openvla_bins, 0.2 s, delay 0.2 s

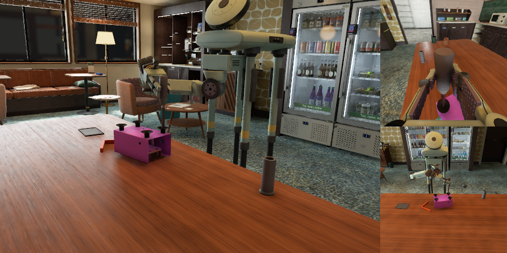R -104 -142 1164, 37 55 -75, -91 7 -40, 31. Base. Camera 419, 2 -97 -24

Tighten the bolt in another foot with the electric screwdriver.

126 121 126 127 132 128 0 128 128 128
